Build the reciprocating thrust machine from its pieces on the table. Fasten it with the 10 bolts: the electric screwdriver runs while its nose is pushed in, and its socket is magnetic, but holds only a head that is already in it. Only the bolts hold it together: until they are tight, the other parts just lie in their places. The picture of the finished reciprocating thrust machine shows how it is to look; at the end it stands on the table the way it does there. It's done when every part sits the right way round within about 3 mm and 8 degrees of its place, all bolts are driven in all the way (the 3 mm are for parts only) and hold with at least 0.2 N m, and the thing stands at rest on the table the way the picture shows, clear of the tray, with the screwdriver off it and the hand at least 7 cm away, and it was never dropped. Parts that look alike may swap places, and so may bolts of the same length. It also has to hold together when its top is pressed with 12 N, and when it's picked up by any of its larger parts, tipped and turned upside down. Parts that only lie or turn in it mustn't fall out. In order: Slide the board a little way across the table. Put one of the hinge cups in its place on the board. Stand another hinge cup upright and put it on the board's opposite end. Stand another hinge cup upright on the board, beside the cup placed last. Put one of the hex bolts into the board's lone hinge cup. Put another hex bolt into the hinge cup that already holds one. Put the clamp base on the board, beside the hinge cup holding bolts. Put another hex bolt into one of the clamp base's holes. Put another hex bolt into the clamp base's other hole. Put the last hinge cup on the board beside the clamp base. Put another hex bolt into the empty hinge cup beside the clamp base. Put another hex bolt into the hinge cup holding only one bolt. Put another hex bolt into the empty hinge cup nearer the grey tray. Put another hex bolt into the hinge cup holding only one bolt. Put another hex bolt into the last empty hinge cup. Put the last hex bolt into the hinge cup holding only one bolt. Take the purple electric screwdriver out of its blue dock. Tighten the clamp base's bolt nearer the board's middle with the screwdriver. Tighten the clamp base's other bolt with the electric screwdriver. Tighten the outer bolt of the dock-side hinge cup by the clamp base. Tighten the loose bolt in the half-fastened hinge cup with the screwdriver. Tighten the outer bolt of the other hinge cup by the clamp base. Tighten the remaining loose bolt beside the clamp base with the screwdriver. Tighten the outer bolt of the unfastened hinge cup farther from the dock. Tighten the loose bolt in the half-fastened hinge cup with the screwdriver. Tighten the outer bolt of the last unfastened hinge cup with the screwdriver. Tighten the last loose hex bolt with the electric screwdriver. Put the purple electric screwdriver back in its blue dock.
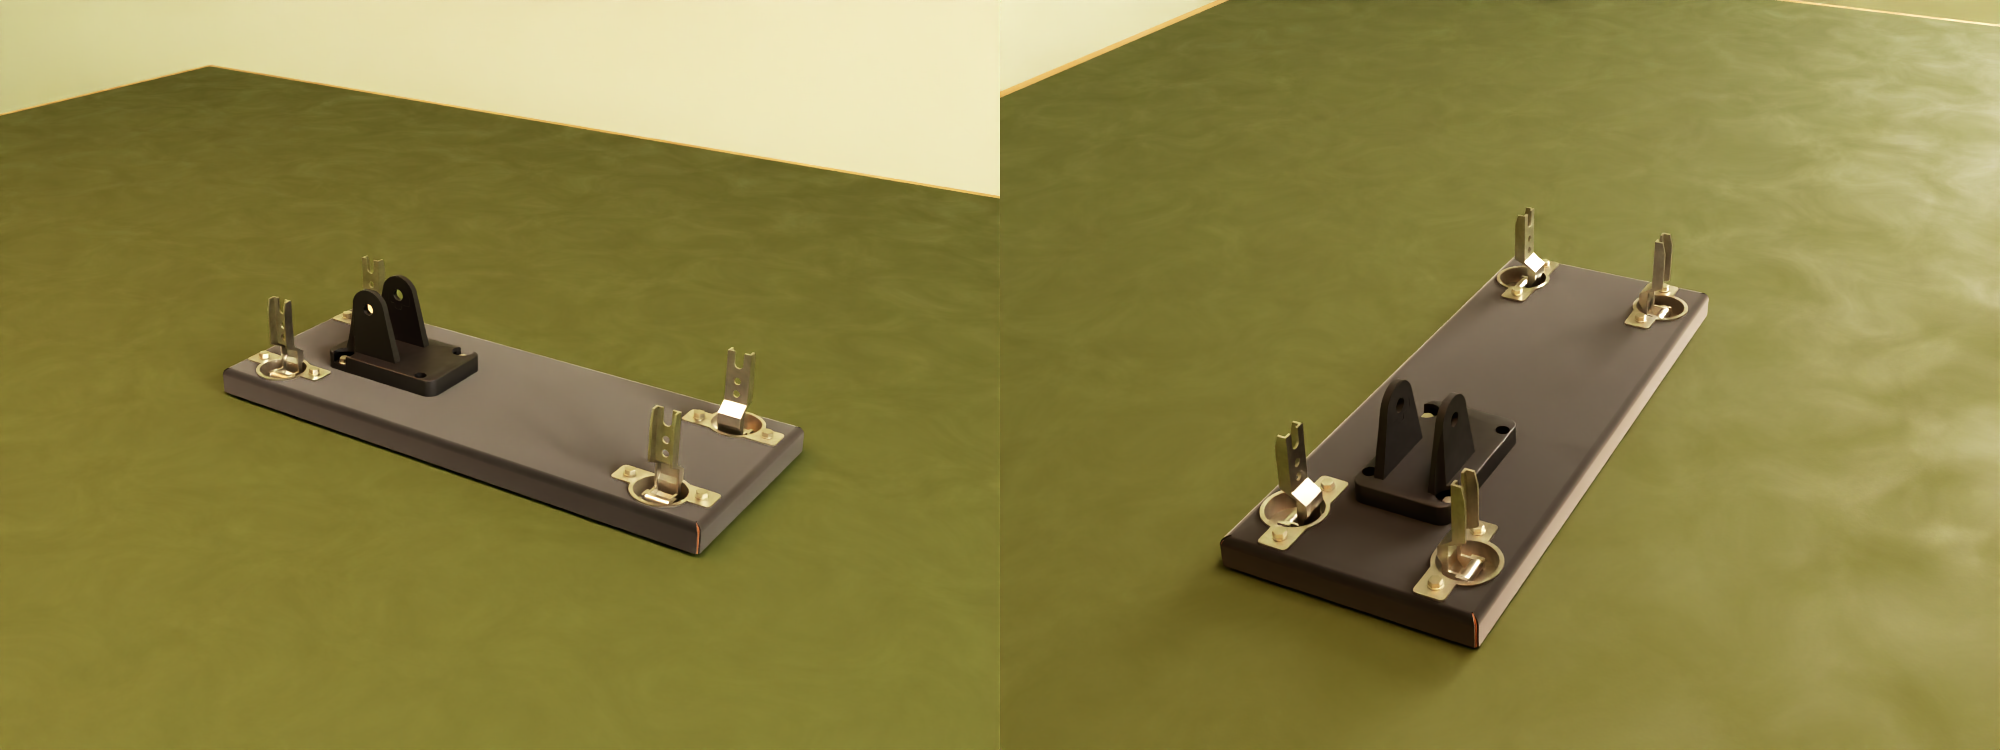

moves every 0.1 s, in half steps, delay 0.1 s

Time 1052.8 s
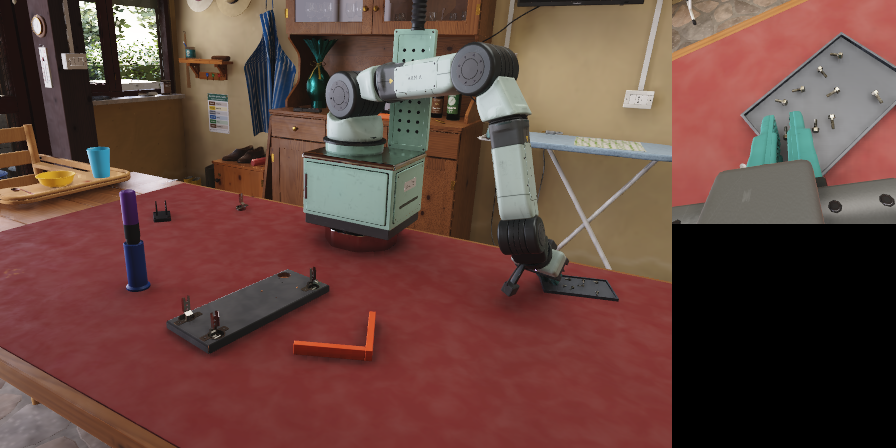C520 R624620502559562552566500425012e572510502

hold
hold
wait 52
R498492499
R494474493
R482458487499504502500
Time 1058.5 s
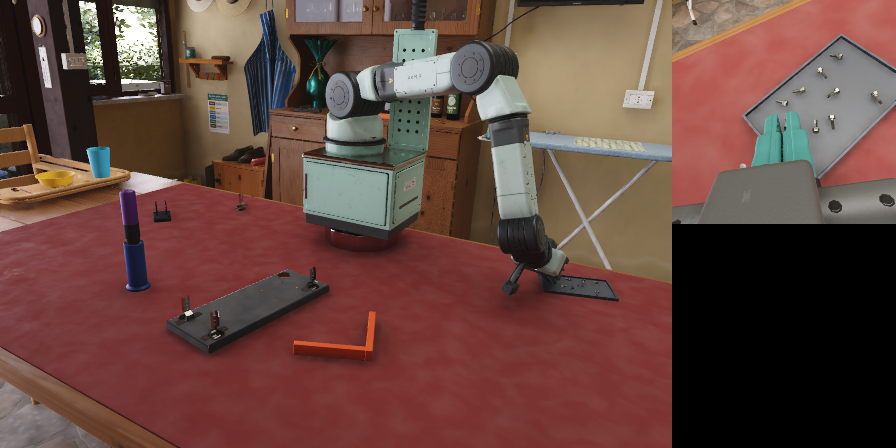C520 R624618501559562552566500425006e572508502

R464448482499512504500
R441456480495528507500
R418472475491548512500e456422503
R402490477491558518500
R398496476491560522500
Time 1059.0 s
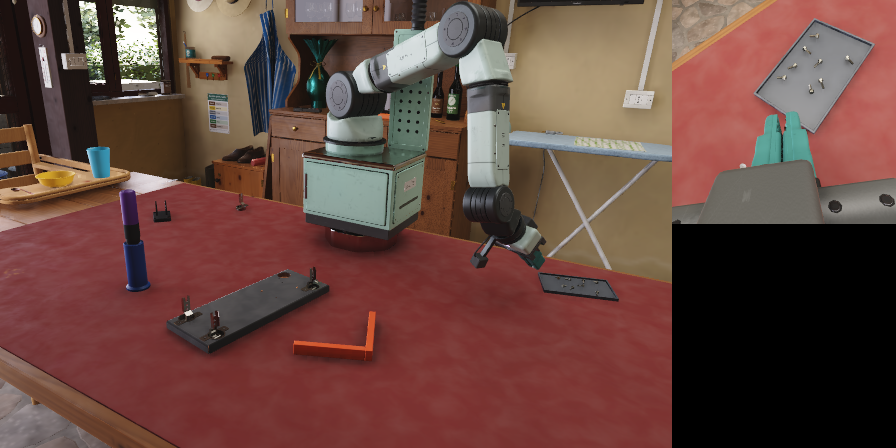C520 R609609496566568533544500410006e564493502

R392496476495564524500
R390496475498564523500e473454513
R390496475500562523500
R390494475501562524500
R389494477504564523500
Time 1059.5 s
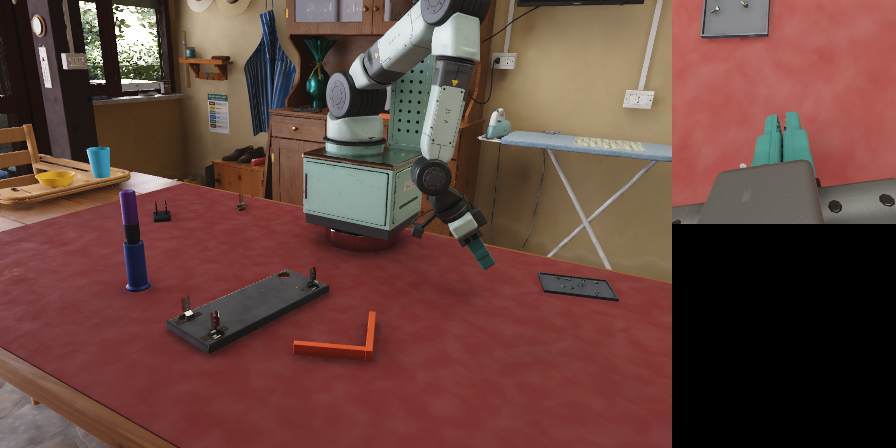C520 R580608490557582493487501401006e555480505

R390494479507562520500e485474511
R389494481509562521500
R388494485512564519500
R390494486513562518500
R390494486515562516500
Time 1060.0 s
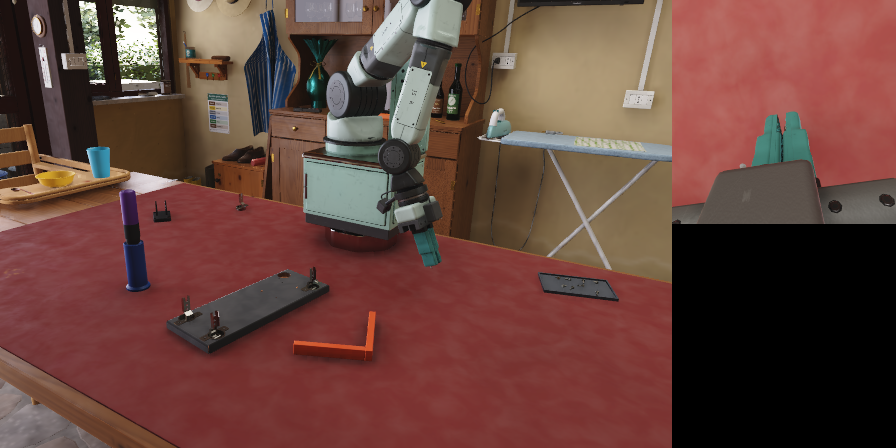C520 R550606485530592475434501425006e549473507

R387494487518564515500
R387494487519564512500
R387494487520564510500
R391492488521562508500
R398492491522558504500
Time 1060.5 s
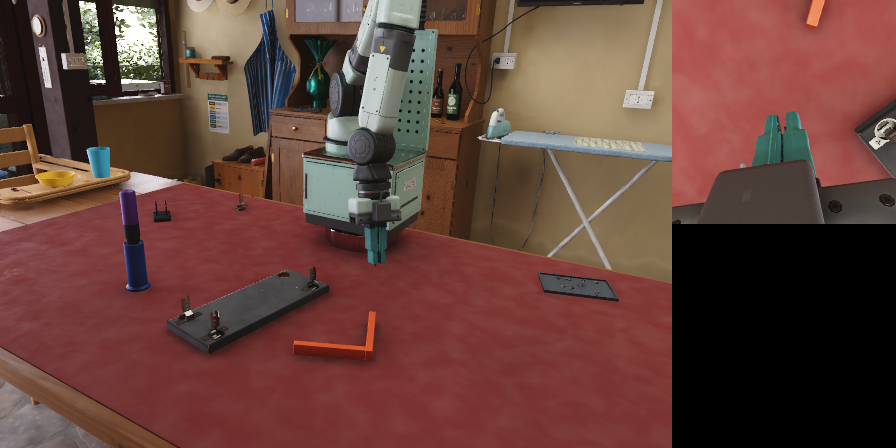C520 R520604482505598481403500474006e530467505

R407492490519554501500
R412492490517552500500
R410494494518552498500
R412496496519552496500
R430504497515544495500
